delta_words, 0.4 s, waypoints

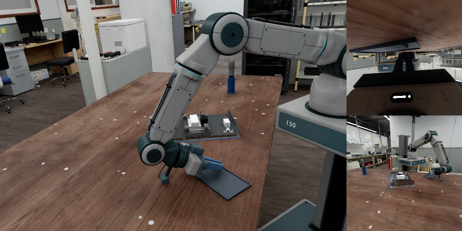R 102 467 667, 85 47 25, -28 0 96, 6. Base. Camera 497, -3 40 92, 100 7 0

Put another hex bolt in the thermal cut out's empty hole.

R right 1 up 8 close 1 B500500500
